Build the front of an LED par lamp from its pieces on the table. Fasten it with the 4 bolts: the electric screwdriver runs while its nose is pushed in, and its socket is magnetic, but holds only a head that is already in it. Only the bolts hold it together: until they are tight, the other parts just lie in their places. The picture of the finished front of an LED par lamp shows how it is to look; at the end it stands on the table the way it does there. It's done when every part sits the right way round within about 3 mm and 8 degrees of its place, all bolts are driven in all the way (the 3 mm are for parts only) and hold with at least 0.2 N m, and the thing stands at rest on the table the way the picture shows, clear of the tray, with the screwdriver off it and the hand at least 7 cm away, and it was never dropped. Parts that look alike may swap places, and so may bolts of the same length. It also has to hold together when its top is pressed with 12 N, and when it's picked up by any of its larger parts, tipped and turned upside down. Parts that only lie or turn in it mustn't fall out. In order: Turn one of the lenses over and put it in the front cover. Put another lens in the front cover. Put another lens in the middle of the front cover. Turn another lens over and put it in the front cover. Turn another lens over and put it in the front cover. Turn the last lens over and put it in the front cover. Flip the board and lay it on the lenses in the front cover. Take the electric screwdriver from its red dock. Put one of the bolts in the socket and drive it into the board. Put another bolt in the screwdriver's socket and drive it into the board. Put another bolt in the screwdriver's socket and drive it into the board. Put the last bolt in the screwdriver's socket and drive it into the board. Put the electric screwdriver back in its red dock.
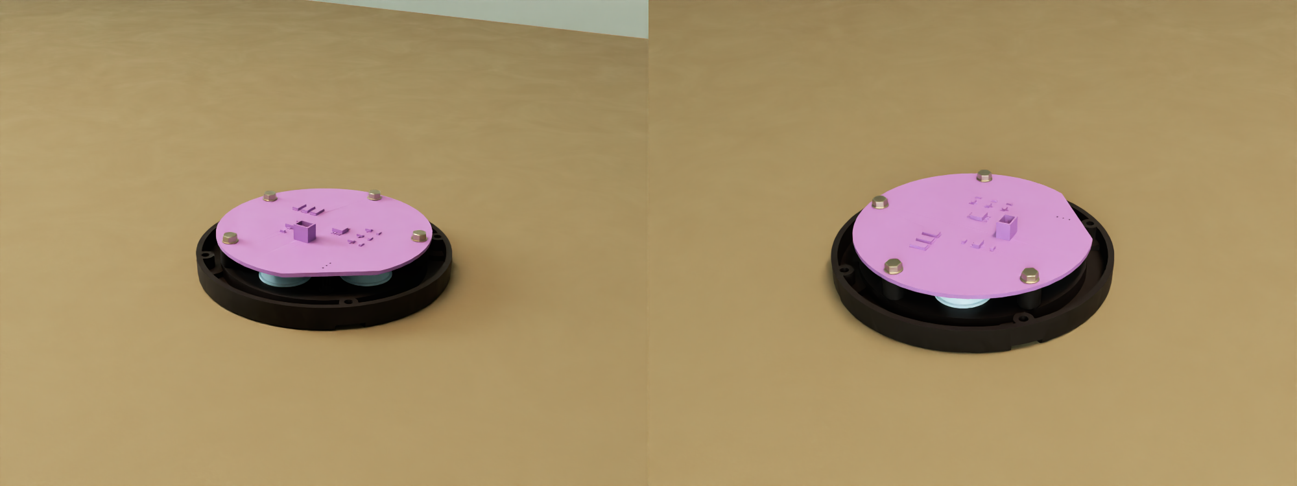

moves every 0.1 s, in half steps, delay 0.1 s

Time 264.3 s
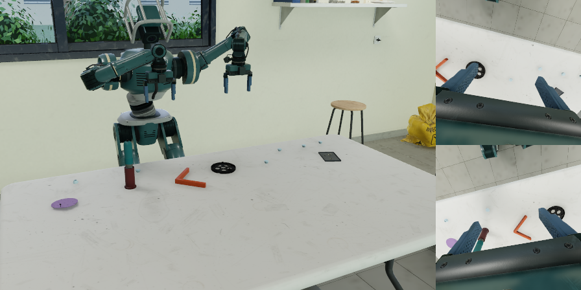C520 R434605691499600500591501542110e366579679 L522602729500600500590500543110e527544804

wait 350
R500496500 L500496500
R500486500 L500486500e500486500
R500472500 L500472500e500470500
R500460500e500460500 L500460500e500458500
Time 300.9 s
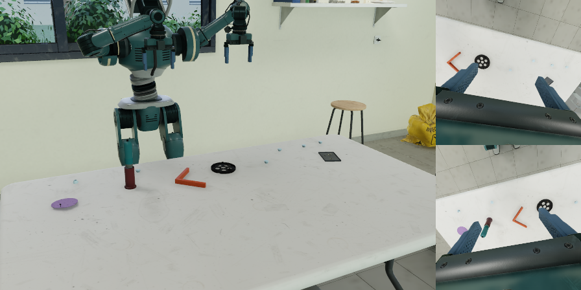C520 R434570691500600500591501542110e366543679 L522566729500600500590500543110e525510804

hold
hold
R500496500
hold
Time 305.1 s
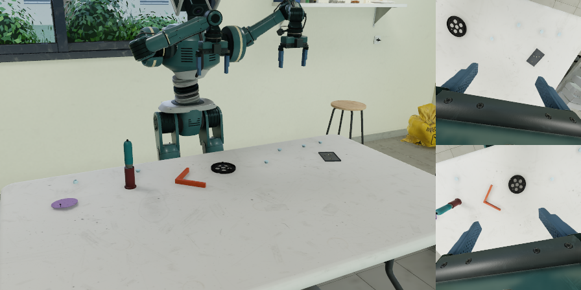C520 R493570665499600500591501542110e425543653 L580567703501600500590499543110e585509778

L512510508499498491500e496494511
L513512511499498491500
L517514514497498489500e493492515
L520518517496498486500
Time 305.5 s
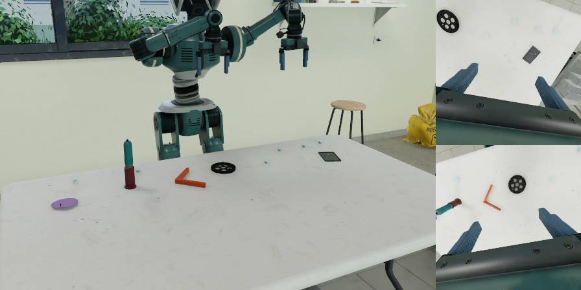C520 R493570665499600500591501542110e425543653 L583569705507600499589494544110e585508781

L521516519497498482500e491490520
L520520521497498482500e489488520
L520520523495498482500e490488524
L521522526493500483500e491492529
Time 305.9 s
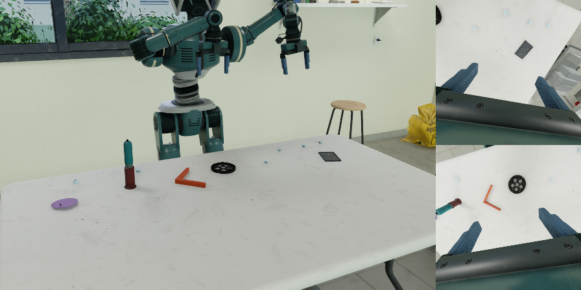C520 R493570665499600500591501542110e425543653 L588573710520598496587484546110e583506785

L518524527493500483500e489494532
L516526528490502484500e489496534
L513526519484508484500e491500539
L511520493473516487500e495508541
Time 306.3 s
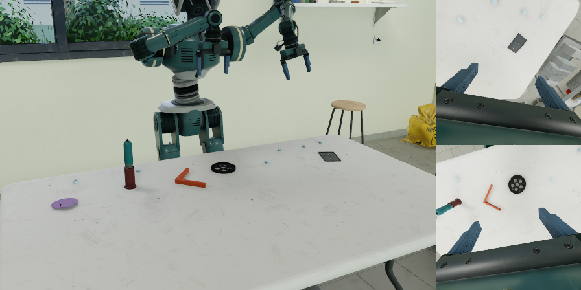C520 R493570665499600500591501542110e425544653 L591579715532594489586477546110e581505792

L507508458461524489500e503520537
L505490428453532491500e510530533
L501470412448538491500e514536528
L494454408446540493500e517540525
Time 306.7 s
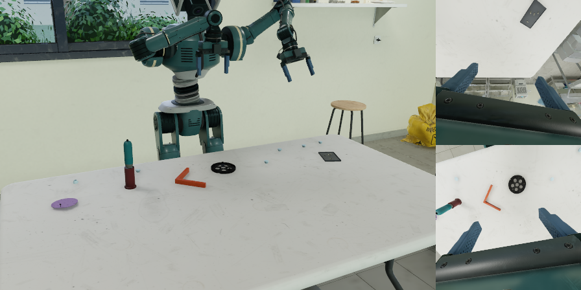C520 R493570665499600500591501542110e425543653 L593580707534585460591481537110e581509800

L487442410444544490500e518544521
L481434418444546486500e518550521
L474426431443548481500e518554521
L469426448444552471500e518558521
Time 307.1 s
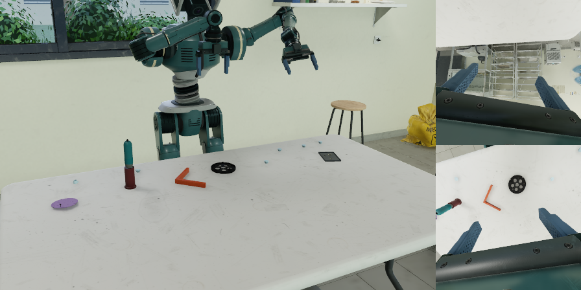C520 R493570665499600500591501542110e425544653 L589566687517554418598484509110e585518804

L466440468450552460500
L466464482459548453500
L466484493465544446500
L463502503470540444500
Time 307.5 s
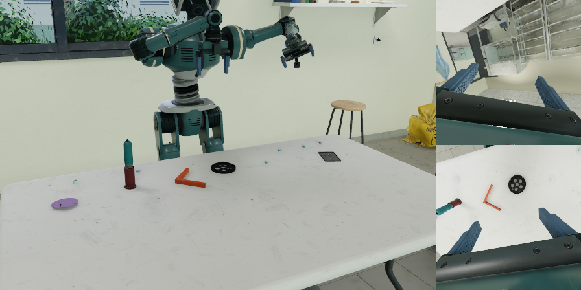C520 R493570665499600500591501542110e425543653 L581556681493521403587454484110e589530808

L453516508473540441500e509558505
L446526510475542441500
L439540512478544440500e508556494
L434552516479544441500
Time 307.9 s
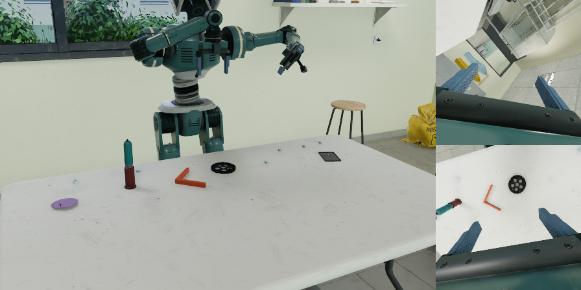C520 R493570665499600500591501542110e425544653 L571560683469510406551418475110e591542809

L430562521479546441500
L426570526480550439500e507552485
L427580529481550441500
L429586530483550442500e506544477
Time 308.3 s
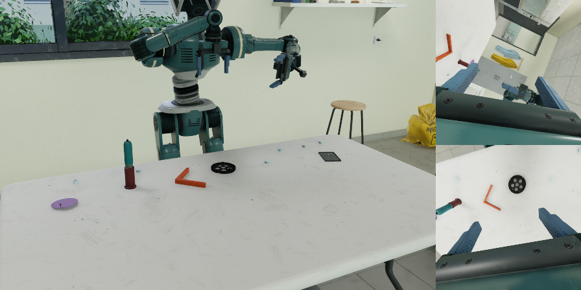C520 R493569665499600500591501542110e425544653 L555574688443516420501402480110e592554806

L436600534487550443500
L446594537487552443500
L452600539487554443500
L460600538488554446500e502536467
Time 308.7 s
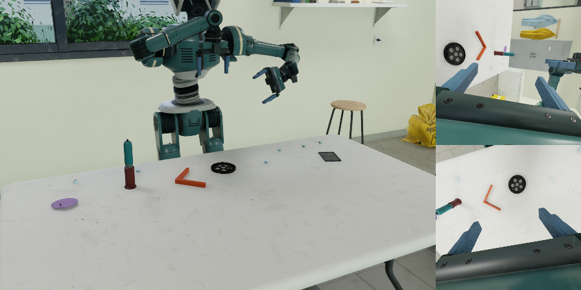C520 R493570665499600500591501542110e425544653 L542595696427536443456410500110e593564801

L472598535490552448500
L482596534491550449500
L489592532493550449500
L500584527493548451500
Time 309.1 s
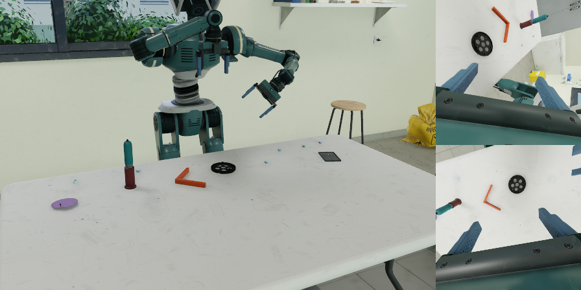C520 R493570665499600500591501542110e425543653 L537616703428561468431434530110e593572794

L509578524494546454500e499518466
L517572520496544454500
L520564515497542457500
L524556510497538459500
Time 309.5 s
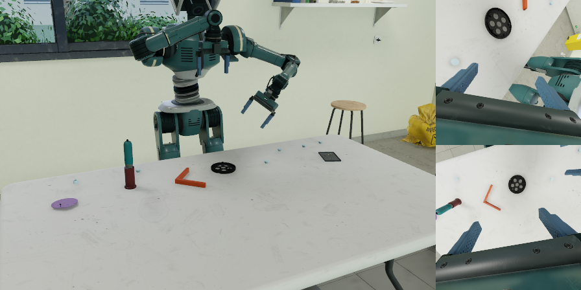C520 R493570665499600500591501542110e425543653 L539632708445583487428461557110e592577786

L527546507498536461500
L530540504497534463500
L529534501499530466500
L528526497500526468500
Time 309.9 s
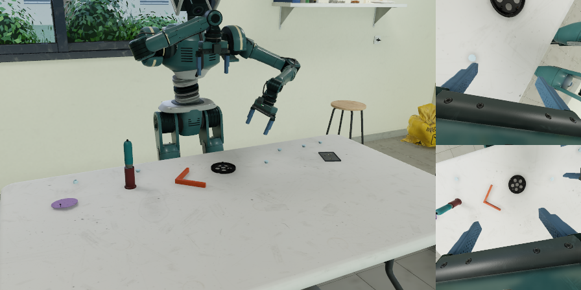C520 R493570665499600500591501542110e425543653 L545642709468595496438482576110e591581780

L529520495499524470500
L527514494500520475500
L521512494501518479500
L519508494500514481500
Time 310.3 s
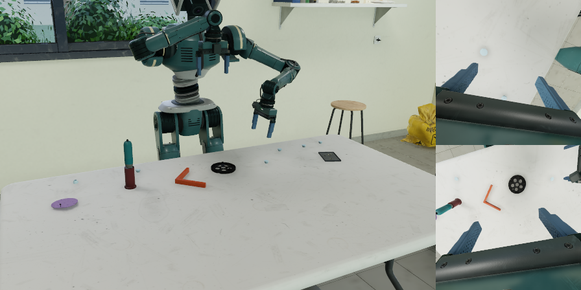C520 R493570665499600500591501542110e425543653 L551646708488599500449494586110e591582775

L516506495499512483500
L512504496500510487500
L508502496501506492500
L505500497499502496500
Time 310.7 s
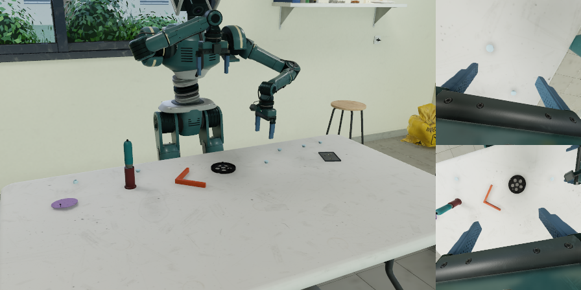C520 R493570665499600500591501542110e425543653 L554647706499600500457499590110e590583772

L502500501
hold
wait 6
R498502499500500500460
R492510499500500500460e485494499
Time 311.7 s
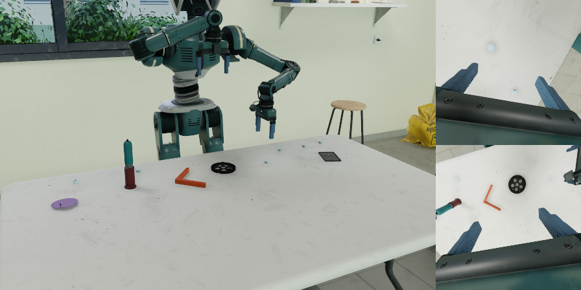C520 R493570665499600500591501542110e425543653 L555647706500600500457500590110e590583771

R481520500500502500460e469488498
R466538500500504500460e450488498
R453558497500504500460e432492501
R446570493500504500460e426504501 Le503498497
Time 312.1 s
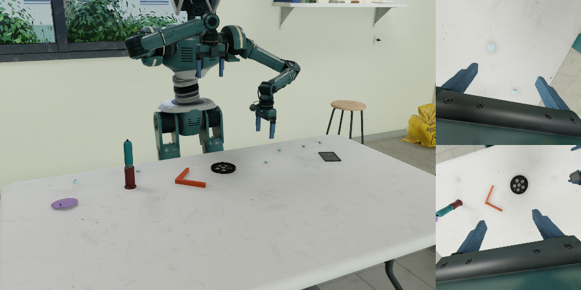C520 R489575665499600499591501541083e418541653 L555647706500600500457500590110e590583771

R441572493500504500461
R439574495500506500500
R436578496502506501500
R434578495502506501500
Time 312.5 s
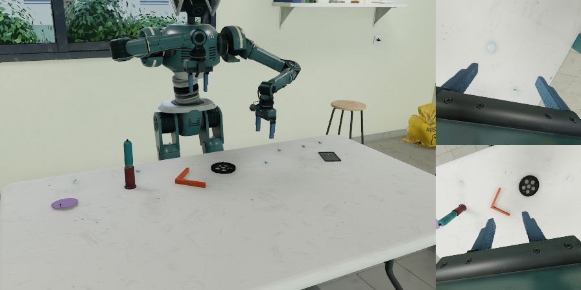C520 R476590664499600499593501538047e403546653 L555647706500600500457500590110e591582771

R434578495500506500500
R436578496
R436578496500504500500
R435580498500506500500
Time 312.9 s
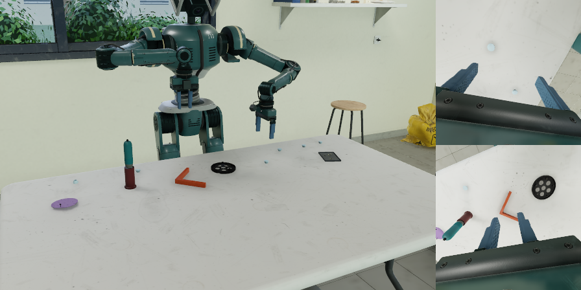C520 R462607663500600500594501534035e387554658 L555647706500600500457500590110e591582771

R435576498500506500500
R435574500500506500500
R435574500500506500500
R434576497500506500500
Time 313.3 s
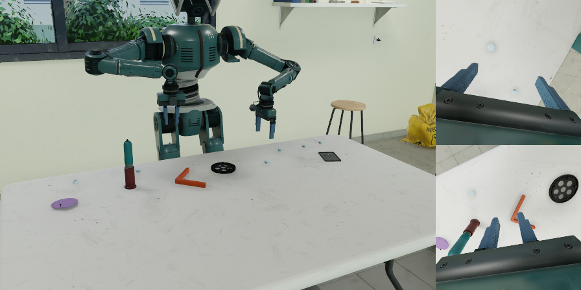C520 R448624663500600500595500530035e373560665 L555647706500600500457500590110e591582771

R434578495500506500500
R435580493
R435580493500504500500
R434578495500506500500
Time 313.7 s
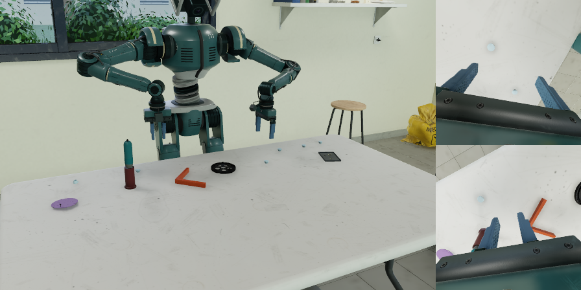C520 R433642662500600500596500526035e363563674 L555647706500600500457500590110e591582771

R436576496500506500500
R439574495498506499500
R442572496498506499500
R454564498
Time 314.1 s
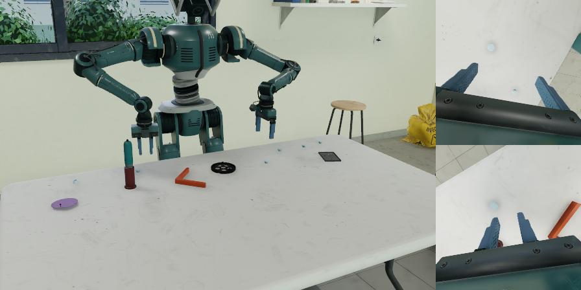C520 R419659661500600500597500522035e358564680 L555647706500600500457500590110e591582771

R469552498500502500500
R484536499
R494520500
R498508499
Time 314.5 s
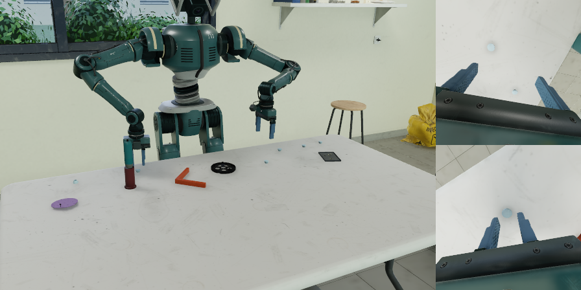C520 R412670660500600500598500520035e358567681 L555647706500600500457500590110e591582771

hold
hold
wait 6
R500502500
R499508502
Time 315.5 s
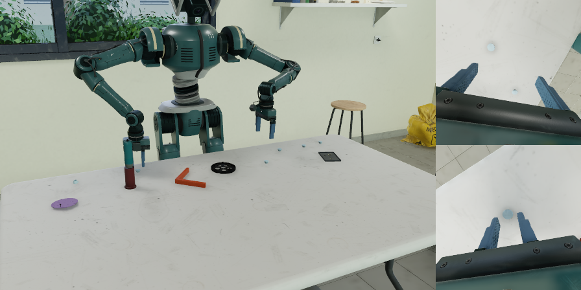C520 R412671660500600500598500520035e358567680 L555647706500600500457500590110e591582771

R499516502
R499520502
R499518502
R499512502
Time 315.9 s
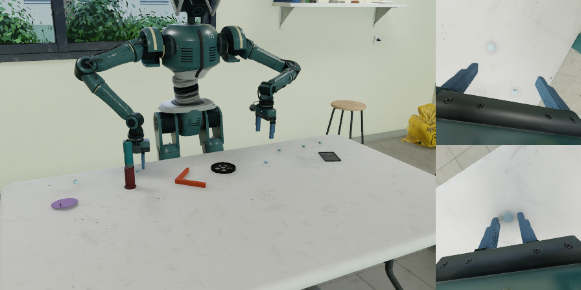C520 R412675661500600500598500520035e359569680 L555647706500600500457500590110e591582771

R500506500500500500483
R500502500
hold
hold
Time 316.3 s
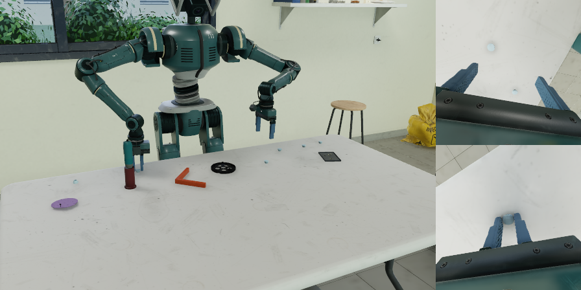C520 R411676661500600500598500520022e360569679 L555647706500600500457500590110e591582771

hold
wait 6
Re494512513
hold
hold
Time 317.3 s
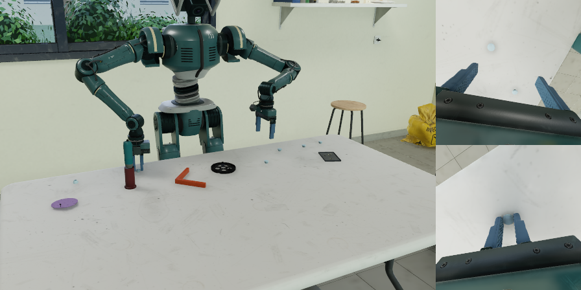C520 R411676661500600500598500520021e359570680 L555647706500600500457500590110e591582771

hold
hold
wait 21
R500498500
R500492500
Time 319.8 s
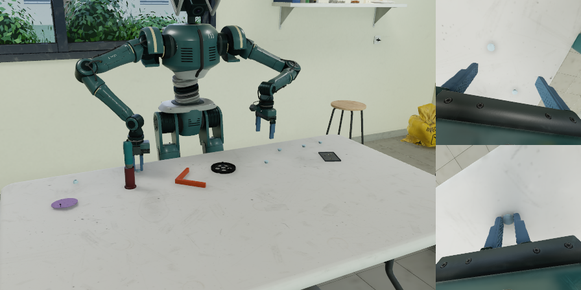C520 R411676661500600500598500520021e359571681 L555647706500600500457500590110e590582771

R506480502501500496500
R520468504502502492500
R538460506503502484500
R557454512506504475500
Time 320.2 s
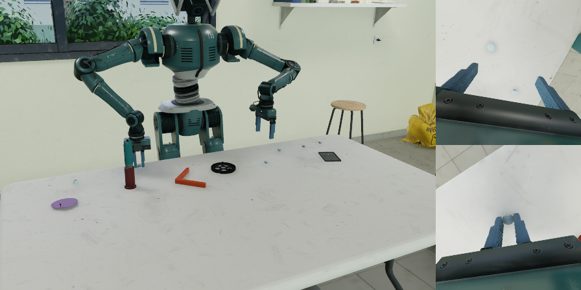C520 R414671662504600501598496519021e358569682 L555647706500600500457500590110e590582771

R575448516509506467500
R591446519510506463500
R595446518511506461500 L499498497499500502460
R596448517511506459500 L497492497499500504460
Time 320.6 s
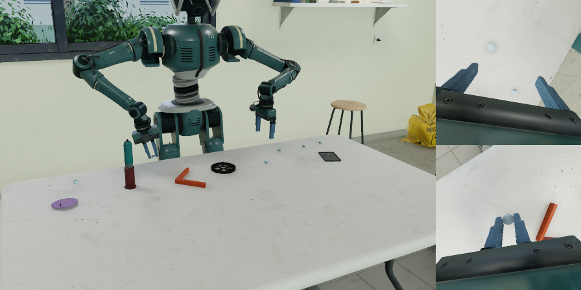C520 R431660665528596506595471514021e356566683 L554647706500600500457500590109e590582771

R593448518509506459500 L488482492498500512460
R591446517509506459500 L476472484496502526460
R589444518511506461500 L464464476491502539460
R591442517511506459500 L453458470490500551460
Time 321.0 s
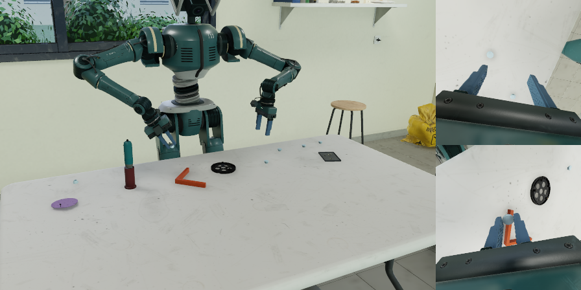C520 R451648669556582511582443507021e357567682 L551643704486599498458496591072e591581772

R591442517511506459500 L448456466490500558460
R591442517513504460500e523520482 L445452463489500560500
R591444519513504460500 L444450465489502560500
R587444516513504460500 L446448466489502560500
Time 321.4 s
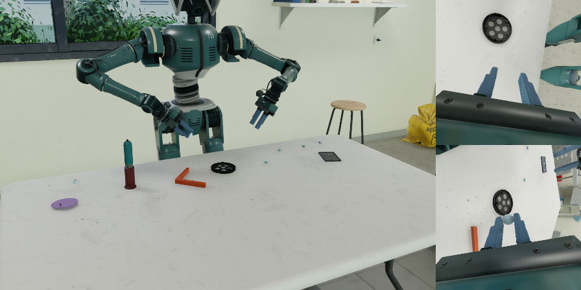C520 R471636672578561515562422498021e361571679 L539633696446584490462486591036e591582773

R585442517514502463500 L448446466486500561500
R586440520514502463500 L447444468486500561500
R586440520513504460500 L447446470489500560500
R585440517513504460500 L449446469489500560500
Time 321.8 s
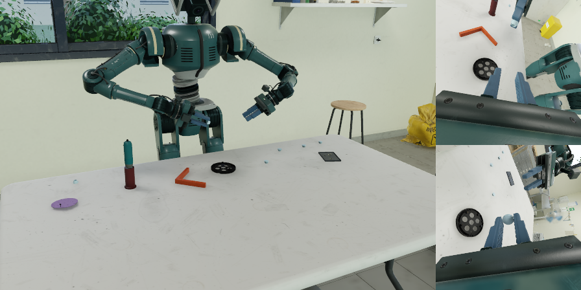C520 R491623676592535518537408489021e367581677 L528621689415551485471479593028e588588772

R578444513512502462500e551600538 L456446469487500559500
R570450512511502466500e553602549 L461450472489500553500
R555460512511502474500e550582548 L470460477493500542500
R539470509508502482500 L480472485494500530500
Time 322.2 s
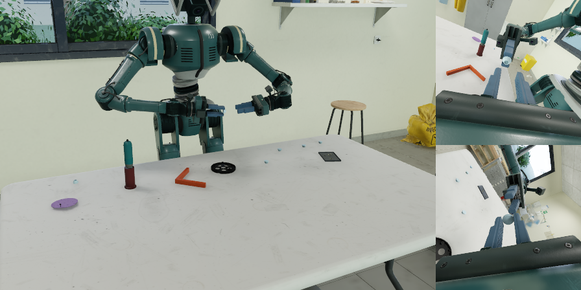C520 R507612679598507518511403479021e378601684 L518611683402512482480476595028e580599768

R524482504504502489500 L490484492496500518500
L497494497
L498498499499500502500
R499500502
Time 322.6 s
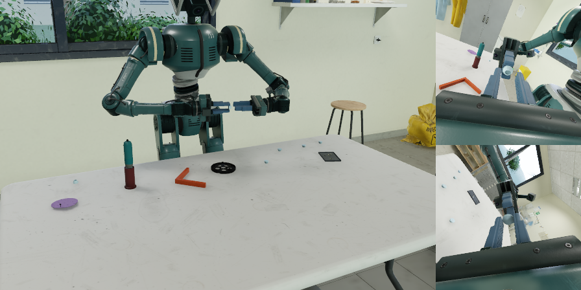C520 R511608680598500517504403477021e384608688 L517608681402500482483476596028e577602766

L500500500
hold
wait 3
L498502499
L496502501
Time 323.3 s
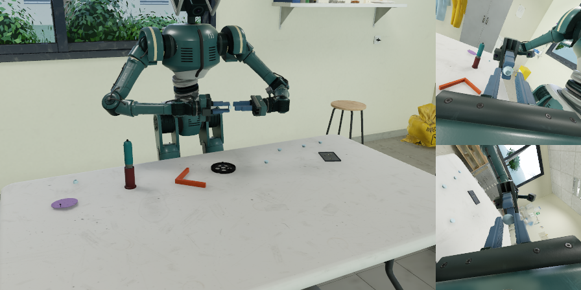C520 R511608680598500518504403477021e384608688 L516608681402500482483476596028e576603766

L490502499
L484502497
L482502496
L482502498
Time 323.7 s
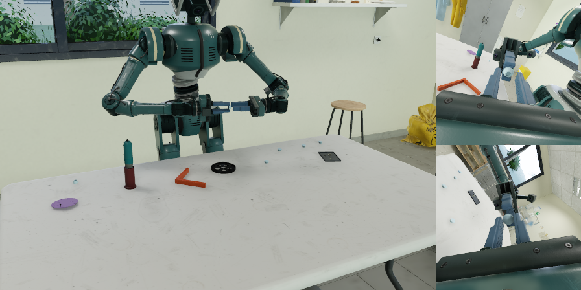C520 R511608680598500518504403477021e384608688 L514608681402500482483476596028e576603765

L484502499
L490502499
L494500498
L498500499
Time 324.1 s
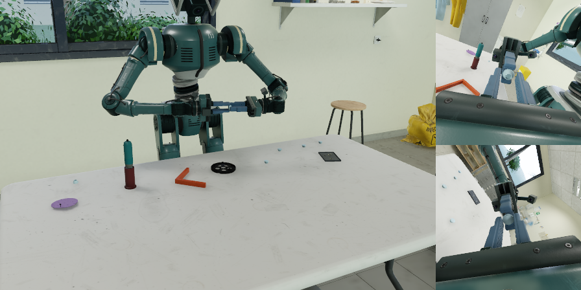C520 R511608680598500518504403477021e384608688 L511608681402500482483476596028e575604765

hold
hold
Re506522525 Le491512501
hold
hold
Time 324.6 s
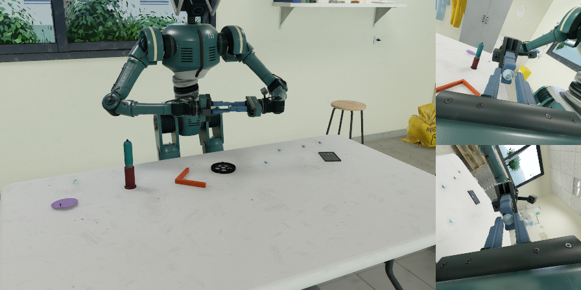C520 R511608680598500518504403477021e384610690 L511608680402500482483477596028e574605765

hold
hold
L500500500500500500491
hold
hold
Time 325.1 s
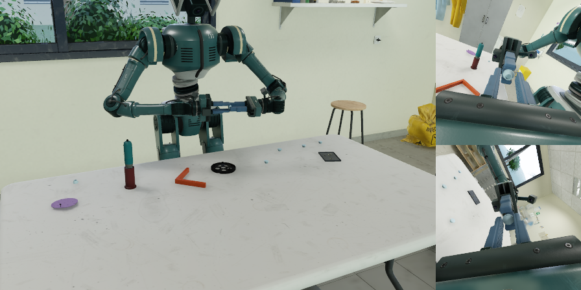C520 R511608680598500518504403477021e385611691 L511608681402500482483476596028e574606765

hold
R500500500500500500514
R500500500500500500509
hold
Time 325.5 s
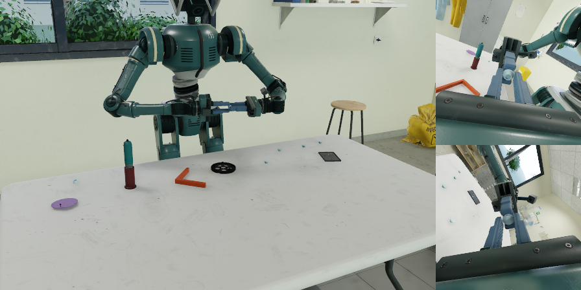C520 R511608680598500518504403477026e385611691 L511608681402500482483476596021e574606765

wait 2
R498500499 L502500501
R492502499 L504500499
R480504496 L507510498502500494500
R469504492501500503504 L507522498504498487500
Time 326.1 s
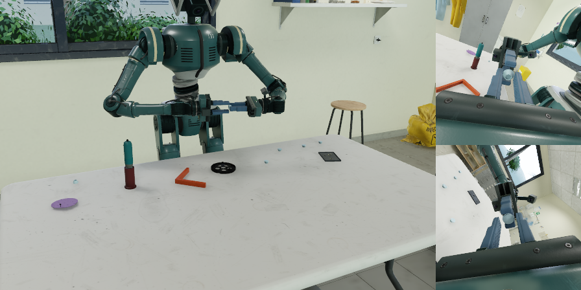C520 R511609680598500518504403477030e384611692 L511608681402500482483476596021e574605765

R454512487503502509500 L504542495509498473500
R439520482505504516500 L501562492516498459500
R424522475509504524500 L500578487519496449500
R413518471512504529500 L499584485521496444500
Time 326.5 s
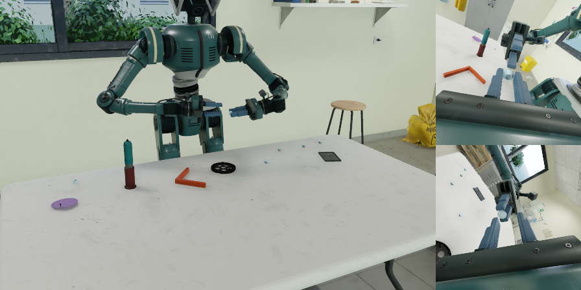C520 R501611677598507516510404475034e375606693 L512617679404520482477474594021e576602763

R407518468511504531500 L499586485519496441500
R405520469511504531500 L501584485520496439500
R404522471513504532500 L501584485520494439500
R404526471513504532500 L503584484518492439500
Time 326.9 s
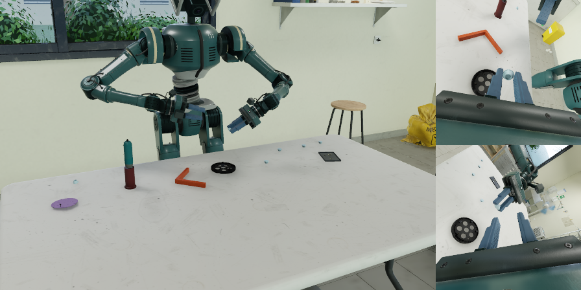C520 R481615671595527514531411466034e360588691 L512635676422561485463473589021e579596755

R403528468511504531500 L502584486517490440500
R403530468511506531500 L504580487515490440500
R401530468511508531500 L506578487515490440500
R401532470509508530500 L508572490515490442500
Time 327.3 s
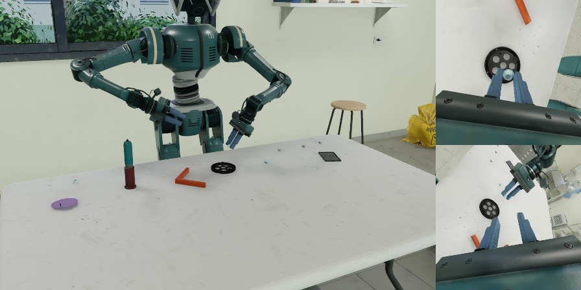C520 R459621664587548514549424457034e350569692 L512653673457590492447483583021e574593741

R401534470507510532500 L507564492512492449500
R401536468507512532500 L505556491509494459500
R402536466507512532500 L504542495505496472500
R404538466507512532500 L501526498502498486500
